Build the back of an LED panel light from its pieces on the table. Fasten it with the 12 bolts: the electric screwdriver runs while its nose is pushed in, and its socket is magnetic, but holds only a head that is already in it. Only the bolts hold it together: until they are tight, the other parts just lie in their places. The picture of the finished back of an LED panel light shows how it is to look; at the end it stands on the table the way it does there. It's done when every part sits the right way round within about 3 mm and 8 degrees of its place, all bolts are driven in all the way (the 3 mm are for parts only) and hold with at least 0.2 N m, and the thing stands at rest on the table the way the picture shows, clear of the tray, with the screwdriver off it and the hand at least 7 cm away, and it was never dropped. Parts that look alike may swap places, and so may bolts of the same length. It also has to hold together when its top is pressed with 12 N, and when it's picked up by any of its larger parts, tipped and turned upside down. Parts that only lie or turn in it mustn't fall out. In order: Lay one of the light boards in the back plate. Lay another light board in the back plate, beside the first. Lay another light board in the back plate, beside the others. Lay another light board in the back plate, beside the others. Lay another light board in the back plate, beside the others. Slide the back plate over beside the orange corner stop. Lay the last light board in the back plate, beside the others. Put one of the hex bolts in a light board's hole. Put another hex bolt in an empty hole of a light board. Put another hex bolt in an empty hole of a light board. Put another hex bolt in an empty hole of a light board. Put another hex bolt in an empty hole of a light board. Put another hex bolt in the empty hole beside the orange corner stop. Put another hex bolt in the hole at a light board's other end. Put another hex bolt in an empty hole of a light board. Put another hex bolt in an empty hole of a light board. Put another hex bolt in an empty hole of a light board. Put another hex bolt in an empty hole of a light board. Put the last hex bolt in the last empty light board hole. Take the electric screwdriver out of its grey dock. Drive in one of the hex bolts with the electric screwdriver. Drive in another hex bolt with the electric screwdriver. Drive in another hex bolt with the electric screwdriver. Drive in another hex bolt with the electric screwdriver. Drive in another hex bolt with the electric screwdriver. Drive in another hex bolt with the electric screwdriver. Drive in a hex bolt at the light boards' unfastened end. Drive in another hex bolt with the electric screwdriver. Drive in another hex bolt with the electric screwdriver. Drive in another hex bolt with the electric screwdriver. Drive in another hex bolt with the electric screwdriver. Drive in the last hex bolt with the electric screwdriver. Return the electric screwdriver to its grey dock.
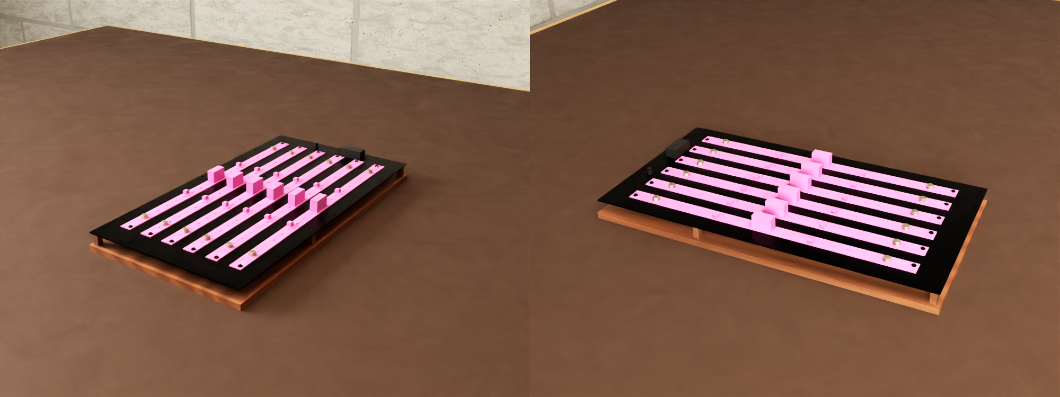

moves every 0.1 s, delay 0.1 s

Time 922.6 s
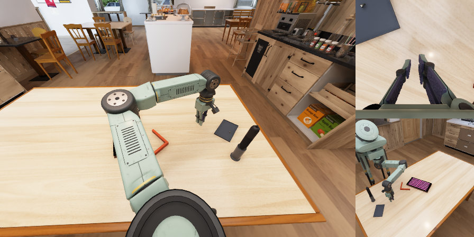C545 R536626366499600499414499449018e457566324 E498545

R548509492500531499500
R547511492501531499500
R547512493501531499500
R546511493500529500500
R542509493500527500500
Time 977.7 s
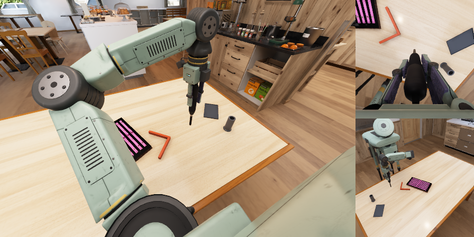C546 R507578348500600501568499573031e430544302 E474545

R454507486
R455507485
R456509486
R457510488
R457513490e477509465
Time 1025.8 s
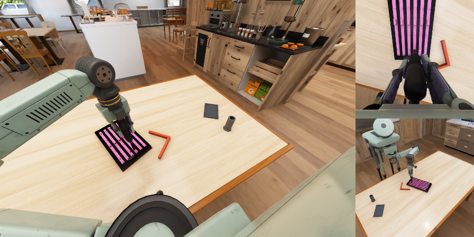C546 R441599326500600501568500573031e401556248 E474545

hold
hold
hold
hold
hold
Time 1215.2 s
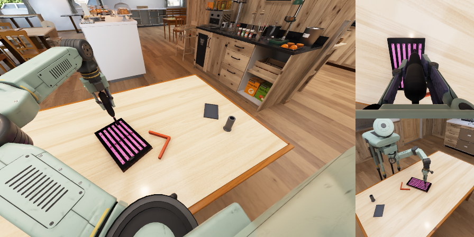C546 R407597366500600500568499573031e411548277 E474545

R500499500
R500500500
hold
R500500499
R500499499
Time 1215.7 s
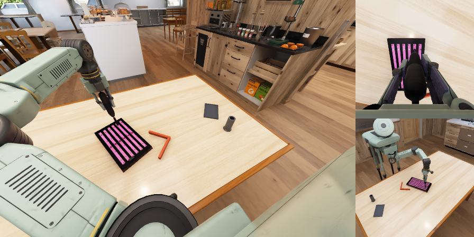C546 R407598366500600501568499573031e411548277 E474545

hold
hold
hold
hold
hold
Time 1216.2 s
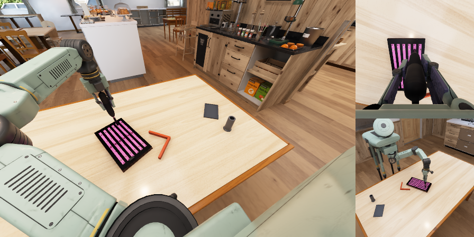C546 R407598366500600501568499573031e411548277 E474545

hold
hold
hold
R500498500
hold
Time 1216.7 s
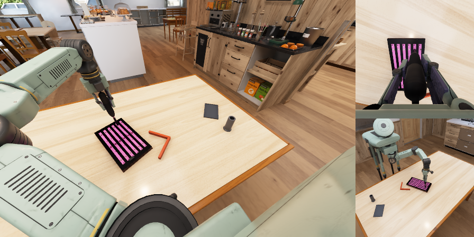C546 R407597366500600501568499573031e411548277 E474545

R500499500
R500502500
R500503500
R500505501
R500507501
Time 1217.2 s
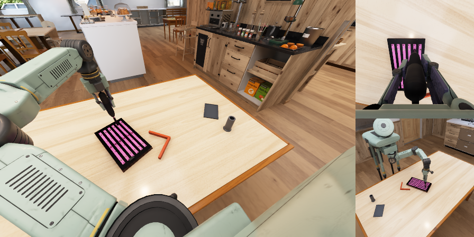C546 R407598367500600501568499573031e411548277 E474545

R500507500
hold
hold
R499505500
hold
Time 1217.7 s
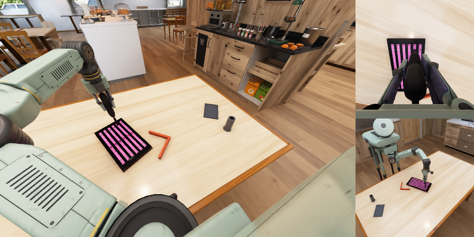C546 R407599367500600501568500573031e410549277 E474545

R500506500
R500506500
hold
hold
hold
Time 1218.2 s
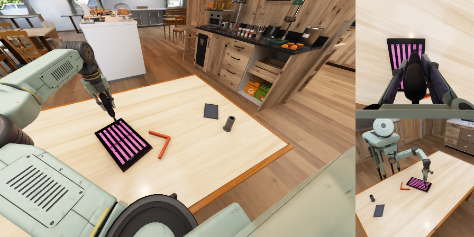C546 R407599367500600501568500573031e410549277 E474545

hold
hold
R499506499
hold
hold
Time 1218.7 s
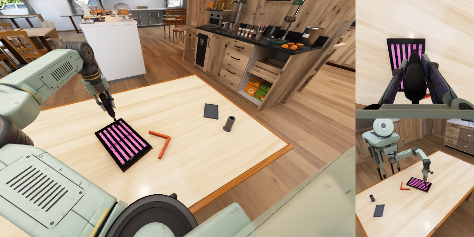C546 R407599367500600501568499573031e410549277 E474545

R500506500
hold
hold
hold
R500506499
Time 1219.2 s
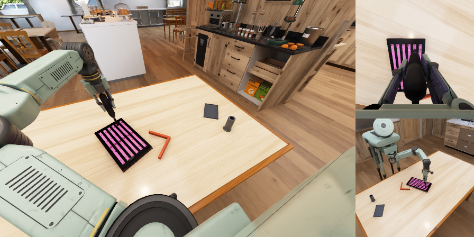C546 R407599367500600501568499573031e410549277 E474545

hold
hold
hold
hold
hold
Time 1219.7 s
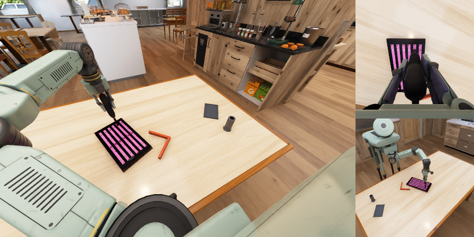C546 R407599366500600501568499573031e410549276 E474545

hold
hold
hold
hold
hold
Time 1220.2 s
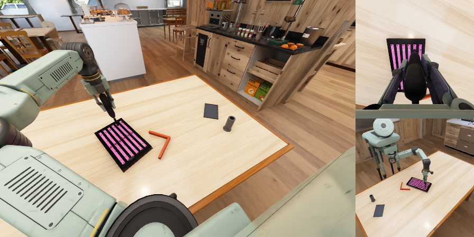C546 R407599366500600501568499573031e410549276 E474545

hold
hold
hold
hold
R500504500
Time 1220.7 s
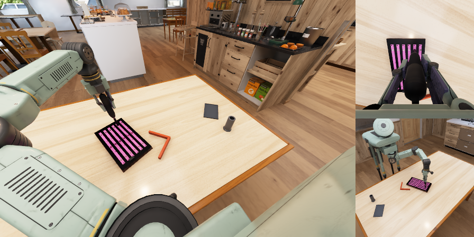C546 R407599366500600501568499573031e410549276 E474545

R500502500
R501500501498500500500
R503500504496500502500
R508501509493500506500
R513503513489500510500
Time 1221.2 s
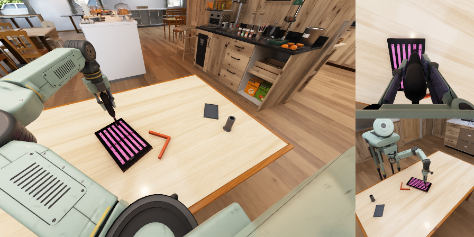C546 R408599368498600498568503573031e411548279 E474545

R516505517486500512500
R517507518485500513500
R518508518486500513500
R515506515488500511500
R511502511493500506500
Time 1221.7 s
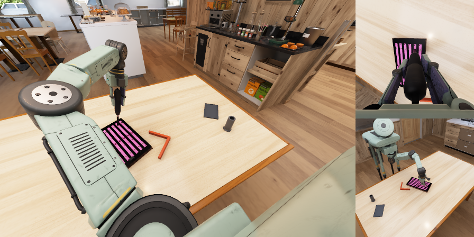C546 R417601377473592471563539567031e430549305 E474545

R506496505499500500500
R498490495506500494500
R493487488513500489500
R491488482517500484500
R491489481518500483500
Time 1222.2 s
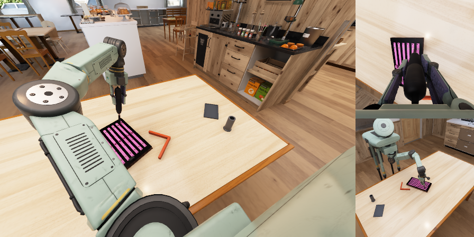C546 R416597374486598485567521571031e421546294 E474545

R492493485514500486500
R494497490509500491500
R498499495504500495500
hold
R500499500
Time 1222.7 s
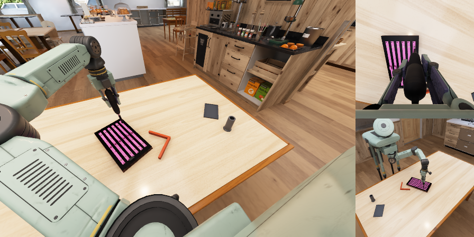C546 R414596370501600500569499573031e413547280 E474545

hold
hold
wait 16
R499499500
R498499501
R496499503
